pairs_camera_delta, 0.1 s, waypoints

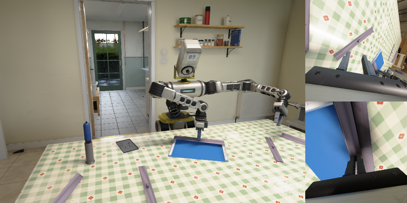R 291 229 1166, -1 97 26, 26 -25 93, 7. L 790 135 1176, -42 86 -30, -70 -51 -49, 35. Base. Camera 554, 0 -97 -25

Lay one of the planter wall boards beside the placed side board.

R: position x=-1 y=-1 z=-1 rotation rx=+0.0 ry=+0.1 rz=+0.0 grip=-6 | L: position x=+100 y=+19 z=+5 rotation rx=+1.5 ry=-1.2 rz=-9.1 grip=+1 | base forward=+0 left=+0 turn_left=+0.0
